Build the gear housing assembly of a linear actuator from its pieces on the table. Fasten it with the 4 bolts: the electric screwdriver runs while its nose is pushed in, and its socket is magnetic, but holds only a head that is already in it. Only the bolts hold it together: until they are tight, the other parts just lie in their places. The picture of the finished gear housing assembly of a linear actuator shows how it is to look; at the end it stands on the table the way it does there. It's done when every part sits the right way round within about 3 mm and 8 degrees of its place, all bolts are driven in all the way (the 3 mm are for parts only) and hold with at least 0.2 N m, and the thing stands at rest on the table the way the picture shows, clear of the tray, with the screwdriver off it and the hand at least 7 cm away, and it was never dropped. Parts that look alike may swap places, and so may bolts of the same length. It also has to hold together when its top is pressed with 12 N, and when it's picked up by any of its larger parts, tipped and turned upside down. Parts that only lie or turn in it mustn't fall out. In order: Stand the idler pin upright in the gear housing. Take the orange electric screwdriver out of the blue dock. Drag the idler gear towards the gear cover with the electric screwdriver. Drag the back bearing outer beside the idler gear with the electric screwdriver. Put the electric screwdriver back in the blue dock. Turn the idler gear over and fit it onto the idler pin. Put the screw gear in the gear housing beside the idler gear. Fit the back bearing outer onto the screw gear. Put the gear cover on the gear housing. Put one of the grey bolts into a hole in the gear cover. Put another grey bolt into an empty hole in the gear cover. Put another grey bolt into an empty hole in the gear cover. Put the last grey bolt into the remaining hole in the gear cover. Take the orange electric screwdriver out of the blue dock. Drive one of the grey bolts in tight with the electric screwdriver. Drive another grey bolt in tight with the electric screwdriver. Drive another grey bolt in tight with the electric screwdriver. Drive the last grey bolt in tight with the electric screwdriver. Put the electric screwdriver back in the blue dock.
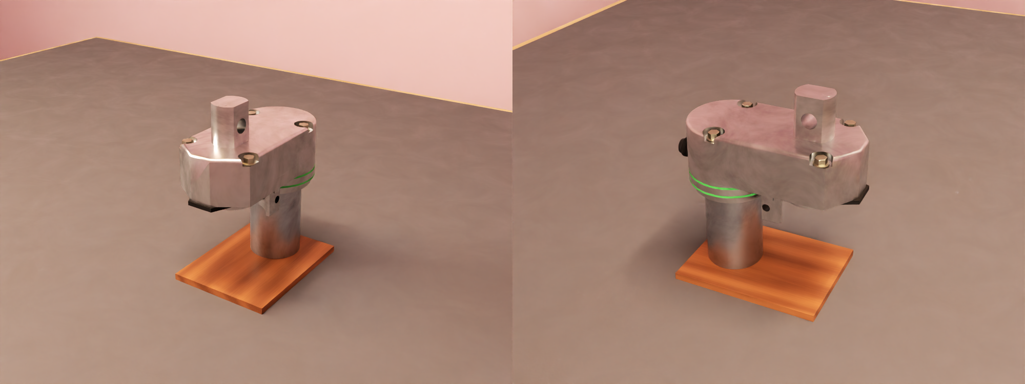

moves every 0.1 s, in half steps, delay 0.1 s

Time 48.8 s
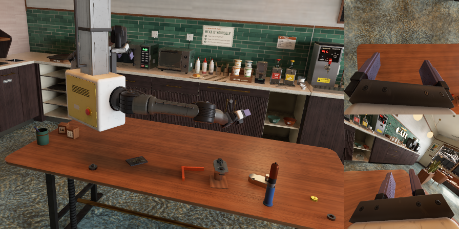C519 R630642681581493558540434436040e550615592 L420584801525582552590500456094e341589768

R548502460445486482505
R548496454447488483500
R545510448446490486505
R538508447452492490500
R533508449460494493500
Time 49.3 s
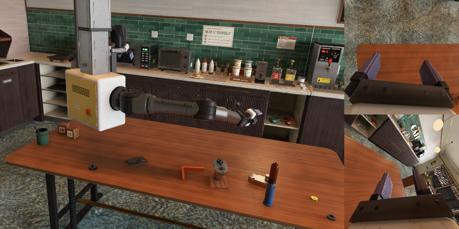C519 R642642669574512566532407481051e549611588 L420585801525582552590500456094e341589768

R526508454465496495505
R521510458468498496500e496536480
R519508462475498498500
R515508463478498500500
R514502466480498500500
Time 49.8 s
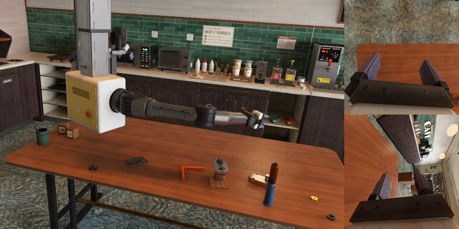C519 R648645658573528563529405509056e548617583 L420585801525582552590500456094e342591768

R515508468480498500500
R515508459476498499504
R522510430463496500500
R527512404451496503500
R524510392449496507500
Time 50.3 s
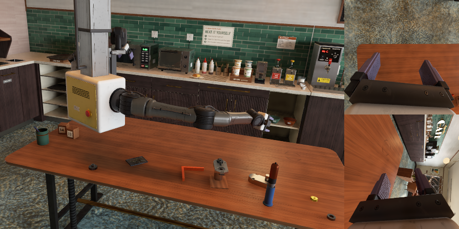C519 R653647644571544555529411535060e547618581 L420584801525582552590500456094e342591768

R518506388451498508500
R511504387453498511500
R502502386456498514500
R495498387459500517500
R491496387460502519500
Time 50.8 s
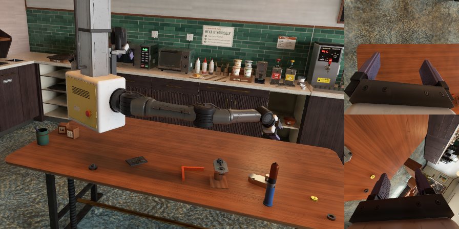C519 R656648614564570533534436569060e547614578 L420584801525582552590500456094e342591768

R485496387463502520500
R479494389466500521500
R473494390469502524500
R467496390470502526500
R460500391470504528500
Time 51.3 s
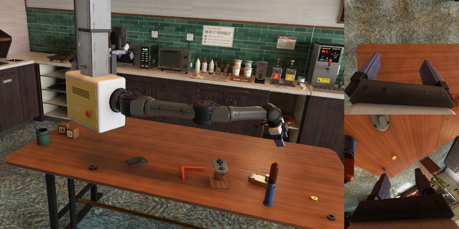C519 R650646584548587507544469584060e546610576 L420585801525582552590500456094e342591768

R455508395475504528500
R453520405479504528500
R455530419482504525500
R466536445486504519500
R479538466492502512500
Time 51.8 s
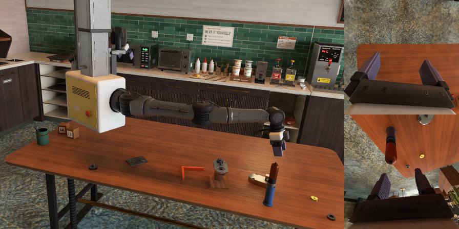C519 R639650560526596488550497586060e545609572 L420585801525582552590500456094e342591768

R489534485497502508500
R496524495
R500512500500500500500
hold
hold
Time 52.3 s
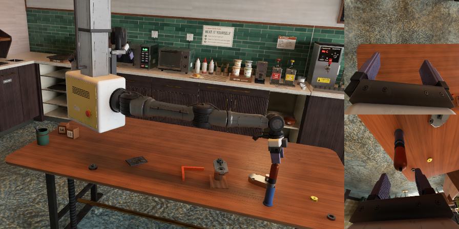C519 R637657556522597485551501586060e545612572 L420584801525582552590500456094e342591768

hold
hold
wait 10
R500510500
R500524500
R498530501
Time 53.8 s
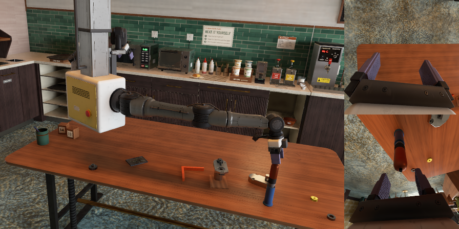C519 R637658556522597486551501586060e545612572 L420584801525582552590500456094e342591768

R498528501
R500518500
R500508500
hold
R499500498500500500460
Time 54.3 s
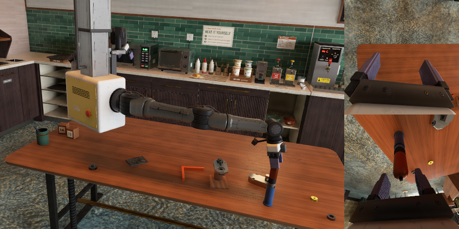C519 R637663557522597486551501586060e545615572 L420584801525582552590500456094e342591768

R500500500500500500460
R501500502500500500460
R500500500500500500460
R500500500500500500460
R500500500500500500462
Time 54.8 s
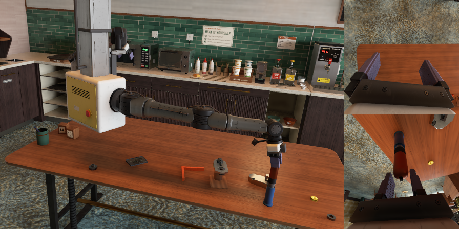C519 R636663556522596486551501586034e545615572 L420584801525582552590500456094e342591768

R500500500
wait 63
R500500500500500500515
R500500500500500500514
hold
hold
hold
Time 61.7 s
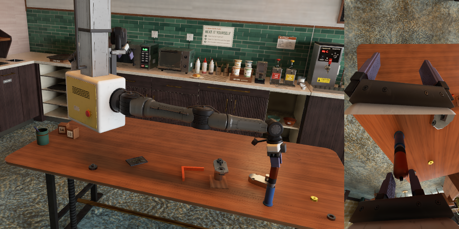C519 R636663556522596486551501586039e544615572 L420584801525582552590500456094e342591768

hold
R500502500
R500510500
R500516500
R500520500
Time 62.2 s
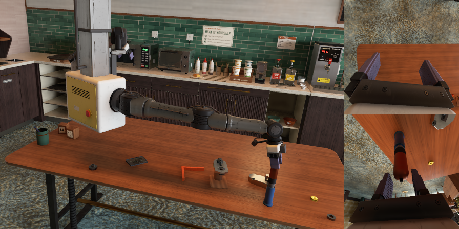C519 R637665556522596485551501586046e545615572 L420584801525582552590500456094e342591768

R500516500
R500508500
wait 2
R500500500500500500460
R500500500500500500460
R500500500500500500460
hold
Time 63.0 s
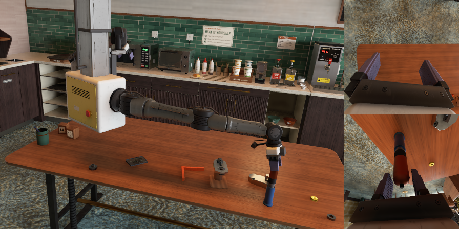C519 R636667556522596486551501586046e545617572 L420584801525582552590500456094e342591768

hold
R500500500500500500462
hold
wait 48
R500488500
R500470500
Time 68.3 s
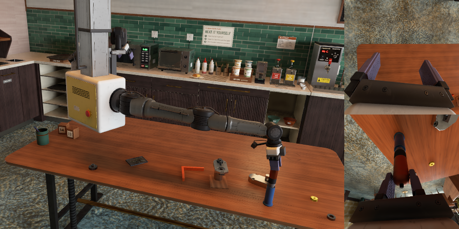C519 R636667556522596486551501586036e545617572 L420584801525582552590500456094e342591768

R502450499
R504436498
R503422501
R503410503
R503416501501506497500
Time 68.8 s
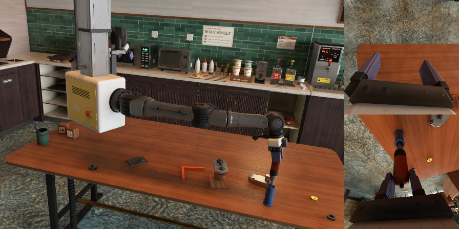C519 R636654556522597485551501586036e545611572 L420584801525582552590500456094e342591768

R504434500502512495500
R506462499507524491500
R512484503512534486500
R517498504513540486500
R518506506515542485500
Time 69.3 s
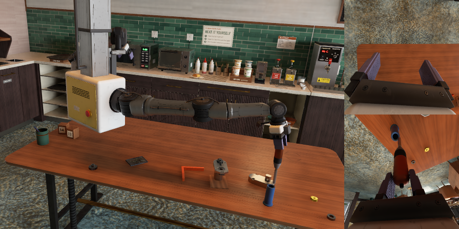C519 R638640557526596486565494576036e545605574 L420584801525582552590500456094e342591768

R517510504515542485500
R516510502515542485500
R516510502517540484500
R517510504517540484500
R514510503518540486500
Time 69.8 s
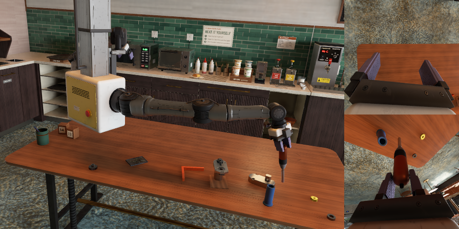C519 R642643558534593488586474544036e545607573 L420584801525582552590500456094e342591768

R515510505520540485500
R515508505520540485500
R514508503520540485500
R514508503522538486500
R514508503524538485500
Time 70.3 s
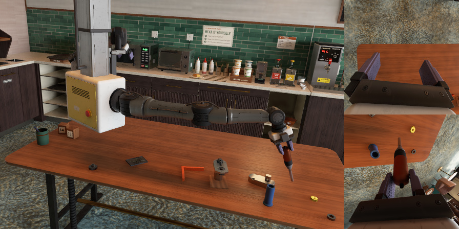C519 R646647559542590490591458505036e544610571 L420584801525582552590500456094e342591768

R515508505524538485500
R514508503524538485500
R514508503524538485500
R514508503525536487500
R514508503527536486500
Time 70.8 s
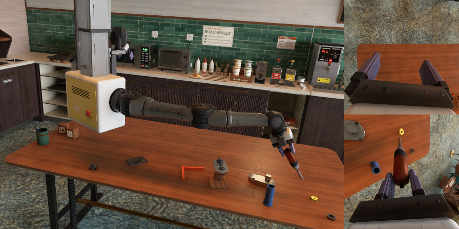C519 R649650560550586493579451464036e544612569 L420584801525582552590500456094e342591768

R512506503527536486500
R512506503527536486500
R512508503529536486500
R513510505529534487500
R511510506529534487500
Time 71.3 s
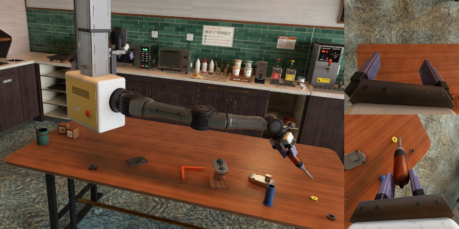C519 R652653561558581496556456429036e543614568 L420584801525582552590500456094e342591768

R510510509531534487500
R509510507531532487500
R508510508532532489500
R505510507532532489500
R506510508532532489500
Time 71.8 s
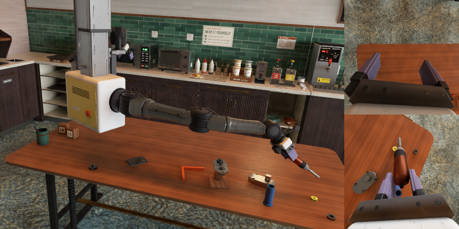C519 R655656563565576499526476407036e542616566 L420584801525582552590500456094e342591768

R505510507532530489500
R505506507528524488500
R503502503520516491500
R502498499511510495500
R502496499505504496500
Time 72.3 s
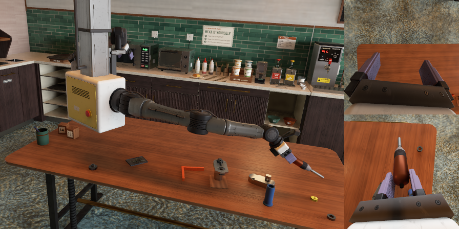C519 R656659565571570501502500400036e541617563 L420584801525582552590500456094e342591768

hold
hold
hold
hold
R502504499 L500506500
R502516499 L500520500e500520500
